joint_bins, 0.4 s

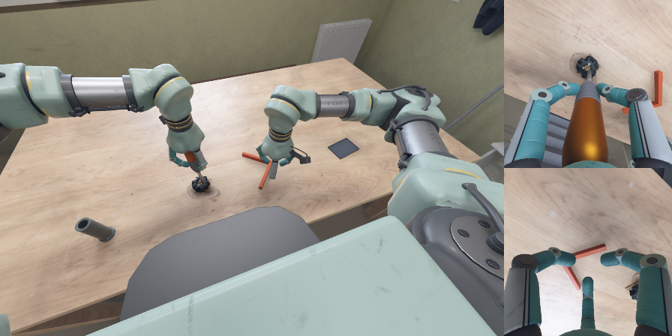R joints 76 49 -82 126 -137 114 129, 396 -207 868, 0 1 -100, 0 100 1, 40, tips 0 -28 133, 25 14 133, -24 14 133. L joints 101 16 -105 101 -111 94 24, 467 35 914, 1 5 -100, 86 -51 -2, 29, tips 0 22 146, 19 -11 145, -22 -11 145. Torso joints 332. Base. Camera 94 -26 1356, 54 -19 -82, -33 -94 0

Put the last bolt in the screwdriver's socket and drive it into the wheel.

128 128 128 128 128 128 128 72 128 128 128 128 128 128 128 128 128 129 128 129 128 128 129 131 26 128 128 128 128 128 128 128 128 128 128 128 128 128
